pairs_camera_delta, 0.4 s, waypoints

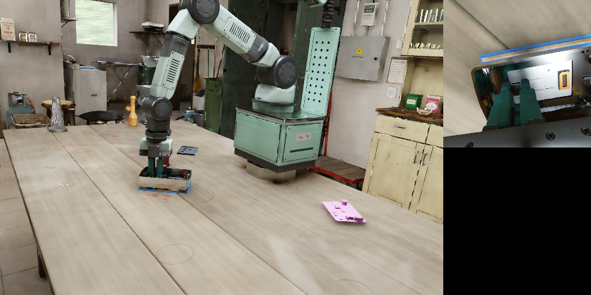R -213 93 1068, -8 96 26, 100 8 -1, 14. Camera 420, 8 -96 -27

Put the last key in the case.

grip=+15
